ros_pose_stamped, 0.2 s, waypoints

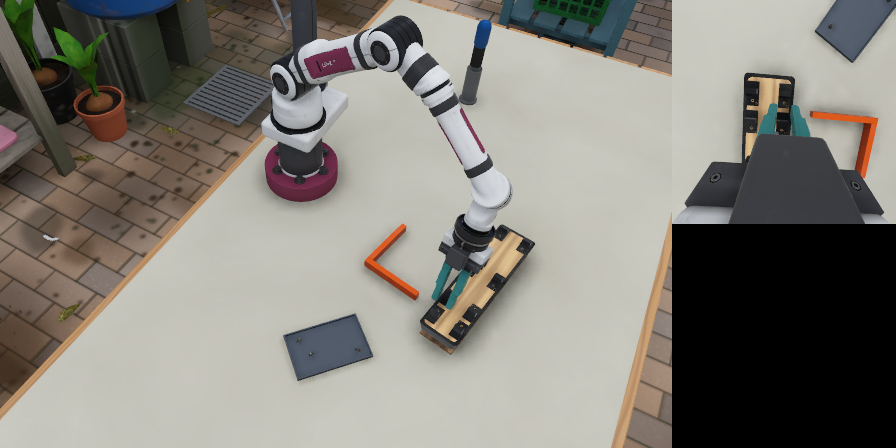R 436 -198 835, -6 -32 -95, -98 19 0, 20. Camera 539 -804 1764, -31 55 -78, 87 49 1
pose: {position: {x: 0.4359, y: -0.1981, z: 0.8354}, orientation: {x: 0.630, y: -0.759, z: 0.105, w: 0.126}}
gripper: {position: 0.0196}

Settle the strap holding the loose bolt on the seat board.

pose: {position: {x: 0.4354, y: -0.1974, z: 0.8380}, orientation: {x: 0.629, y: -0.760, z: 0.105, w: 0.126}}
gripper: {position: 0.0206}
